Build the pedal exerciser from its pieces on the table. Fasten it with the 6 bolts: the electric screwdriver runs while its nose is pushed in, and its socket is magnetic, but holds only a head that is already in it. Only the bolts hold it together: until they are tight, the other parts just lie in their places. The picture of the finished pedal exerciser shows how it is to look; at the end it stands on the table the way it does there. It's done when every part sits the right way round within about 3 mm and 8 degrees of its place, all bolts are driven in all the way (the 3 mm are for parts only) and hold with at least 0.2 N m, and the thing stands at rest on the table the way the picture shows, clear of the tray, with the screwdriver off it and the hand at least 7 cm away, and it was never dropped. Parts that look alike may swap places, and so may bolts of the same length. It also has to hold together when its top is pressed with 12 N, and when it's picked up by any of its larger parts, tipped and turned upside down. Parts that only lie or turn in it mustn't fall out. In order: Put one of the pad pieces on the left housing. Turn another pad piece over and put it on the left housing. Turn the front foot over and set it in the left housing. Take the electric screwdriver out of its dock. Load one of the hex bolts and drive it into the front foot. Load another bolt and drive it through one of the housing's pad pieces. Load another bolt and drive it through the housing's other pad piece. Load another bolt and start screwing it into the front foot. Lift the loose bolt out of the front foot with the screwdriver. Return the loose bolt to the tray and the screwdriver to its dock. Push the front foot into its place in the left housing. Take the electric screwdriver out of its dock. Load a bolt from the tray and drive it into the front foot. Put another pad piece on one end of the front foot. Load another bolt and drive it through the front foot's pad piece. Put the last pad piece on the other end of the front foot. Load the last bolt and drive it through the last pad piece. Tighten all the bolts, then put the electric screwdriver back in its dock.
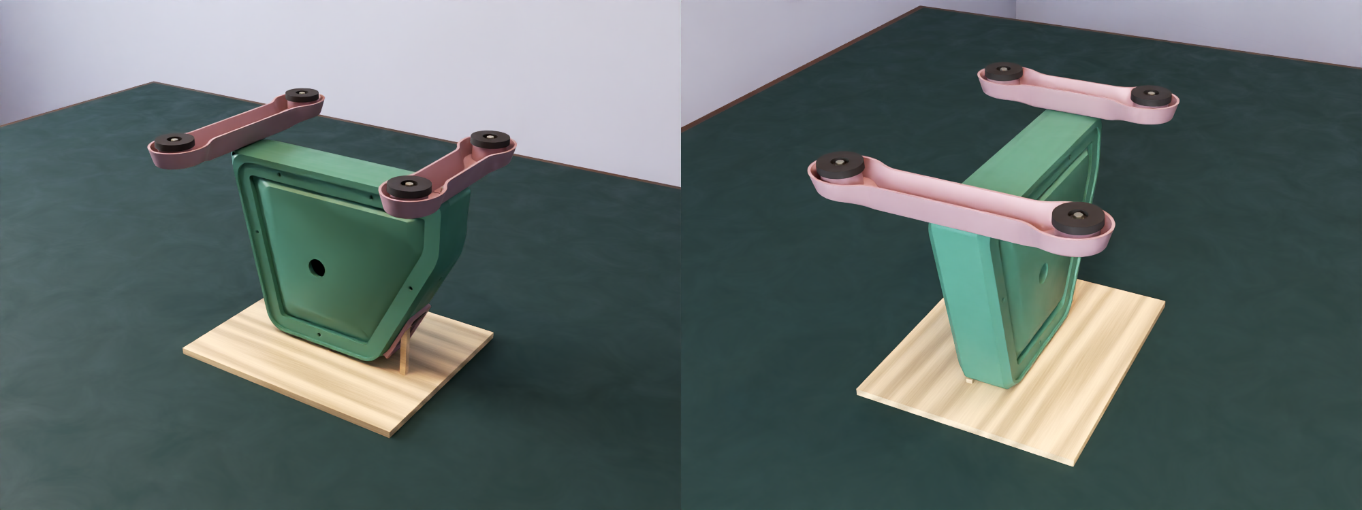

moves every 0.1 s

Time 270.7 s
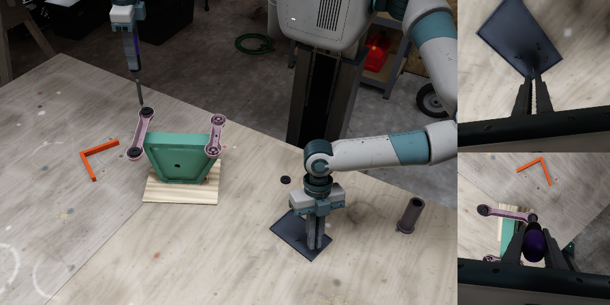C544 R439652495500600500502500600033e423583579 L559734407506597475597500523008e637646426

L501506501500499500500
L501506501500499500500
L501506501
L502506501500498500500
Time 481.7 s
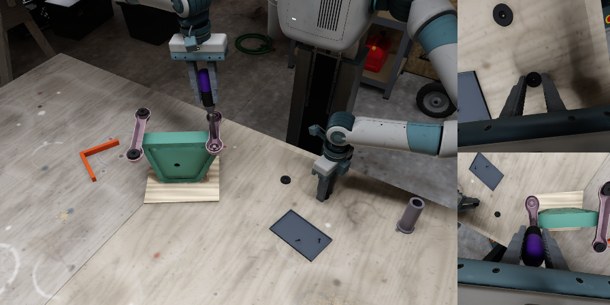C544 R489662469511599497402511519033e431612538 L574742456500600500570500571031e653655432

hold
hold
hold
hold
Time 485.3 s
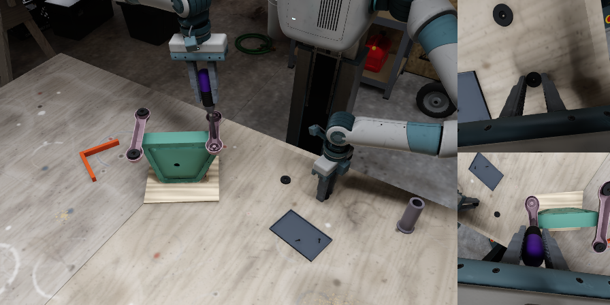C544 R488662469511599497402511519033e431612538 L574742456500600500570500571031e653655432

hold
hold
hold
hold
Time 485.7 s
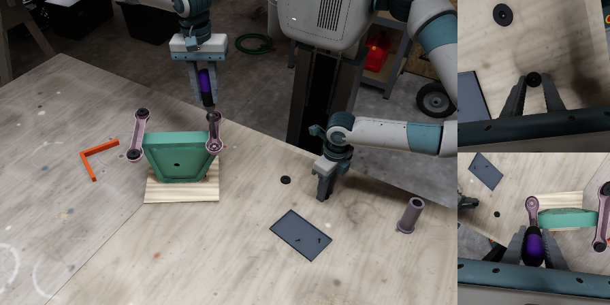C544 R489662469510599497402511519033e431612538 L574742456500600500570500571031e653655432

hold
hold
hold
hold
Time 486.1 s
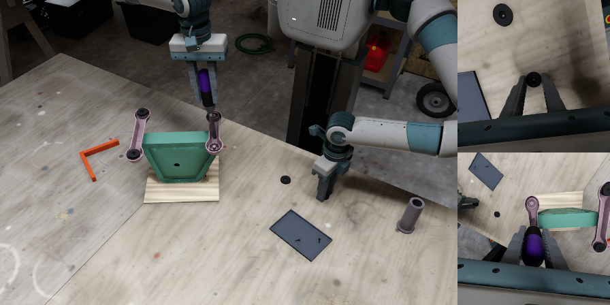C544 R489662469510599497402511519033e431612538 L574742456500600500570500571031e653655433

hold
hold
hold
hold
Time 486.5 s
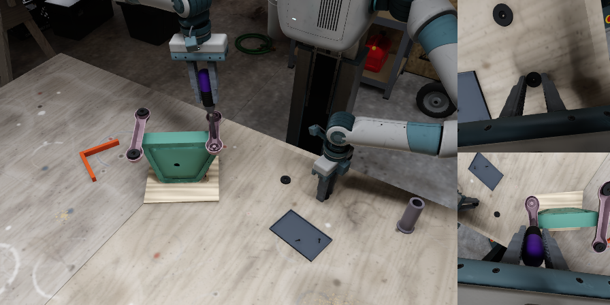C544 R489662469510599497402511519032e431612538 L574742456500600500570500571031e653655432

hold
hold
hold
hold
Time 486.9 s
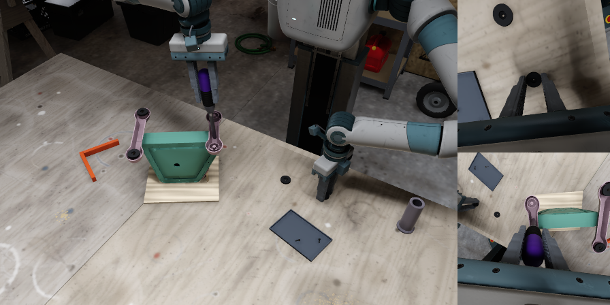C544 R489662469510599497402511519033e431612538 L574742456500600500570500571031e653655432

hold
hold
hold
hold
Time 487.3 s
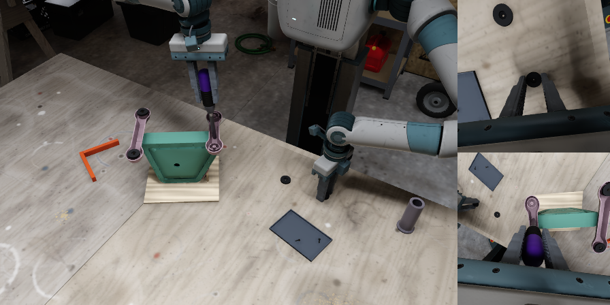C544 R489662469510599496402511519033e431612538 L574742456500600500570500571031e653655432

hold
hold
hold
hold
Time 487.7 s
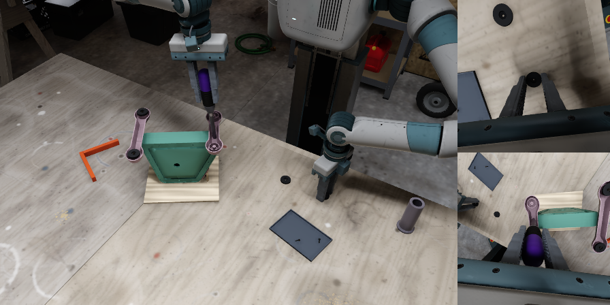C544 R489662469510599497402511519033e431612538 L574742456500600500570500571031e653655432

hold
hold
hold
hold
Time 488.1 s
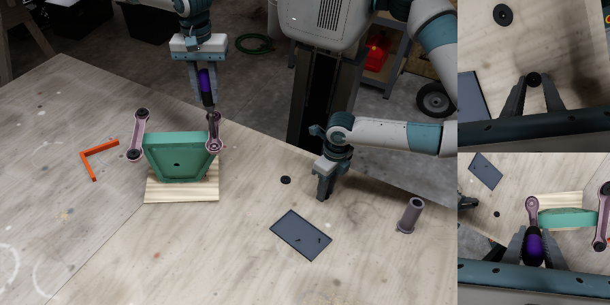C544 R489662469510599497402511519033e431612538 L574742456500600500570500571031e653655432

hold
hold
hold
hold
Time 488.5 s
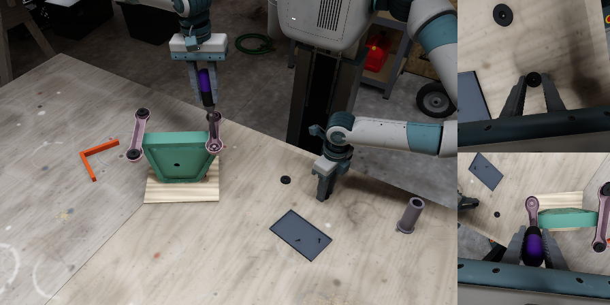C544 R489662469510599497402511519033e431612538 L574742456500600500570500571031e653655433

hold
hold
hold
hold
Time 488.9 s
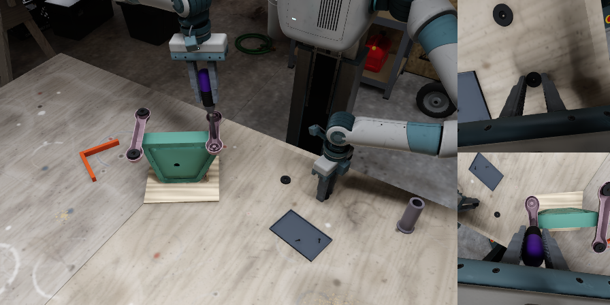C544 R489662469511599496402511519033e431612538 L574742456500600500570500571031e653655432

hold
hold
hold
hold
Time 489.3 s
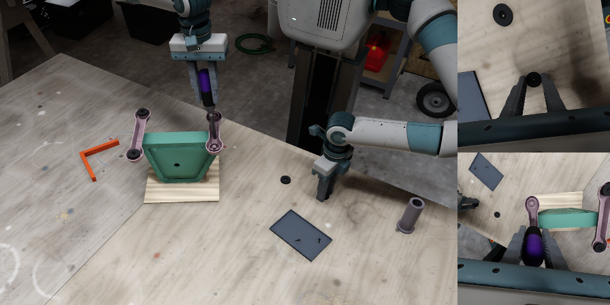C544 R489662469510599496402511519033e431612538 L574742456500600500570500571031e653655432

hold
hold
hold
hold
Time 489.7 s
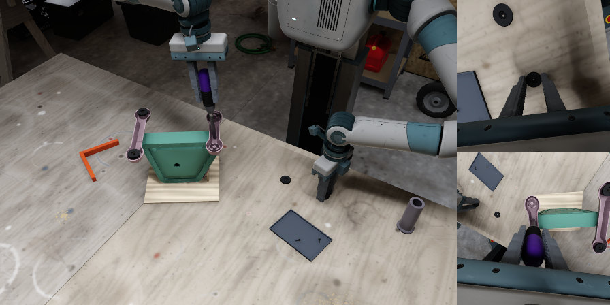C544 R489662469511599496402511519033e431612538 L574742456500600500570500571031e653655432

hold
hold
R500499502
R502500502501500501500
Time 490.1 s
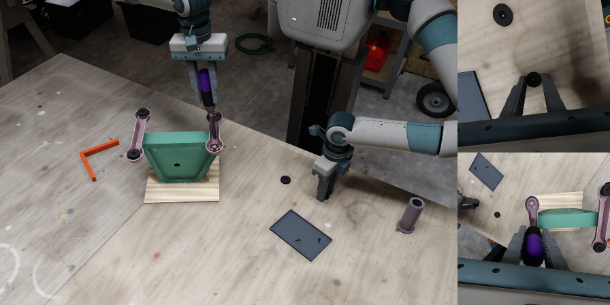C544 R489662469510599497402511519033e431612538 L574742456500600500570500571031e653655432

R504501502
R506502501500500502500
R506502501500500502500
hold
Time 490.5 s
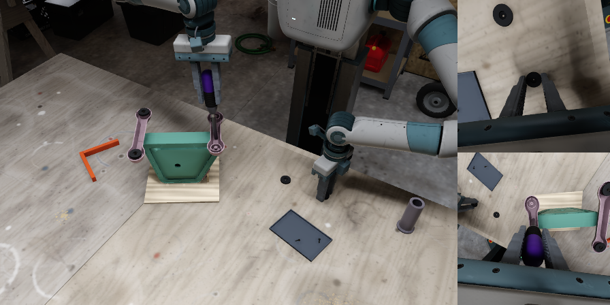C544 R490663469508600496402509519033e432612536 L574742456500600500570500571031e653655432

hold
hold
R500500502500500500514
R500500502500500500507
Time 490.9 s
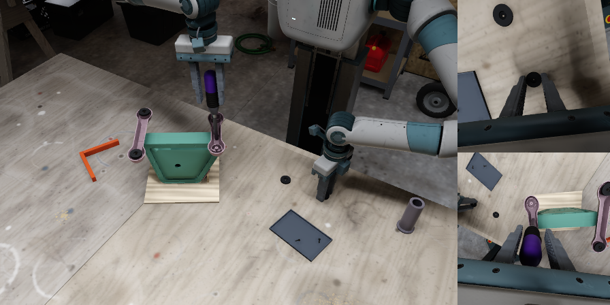C544 R491663469507600497402508519046e432611536 L574742456500600500570500571031e653655432

hold
hold
R500499502
R502499506
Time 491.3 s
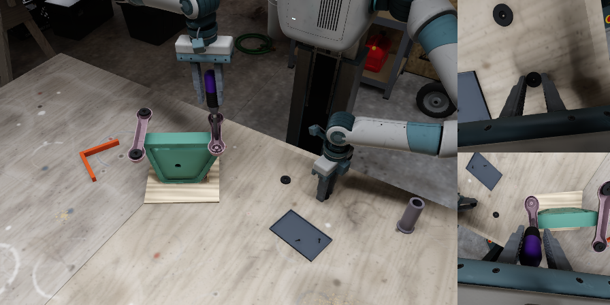C544 R491663469507600497402508519040e432612536 L574742456500600500570500571031e653655432

R502499510
R502499510
hold
R501499504
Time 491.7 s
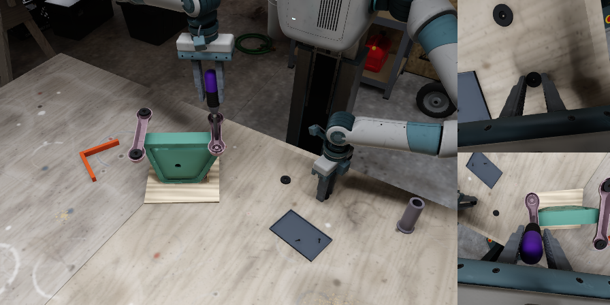C544 R491663471507600497402508519040e432612537 L574742456500600500570500571031e653655433

hold
R500499502500500500460
hold
hold
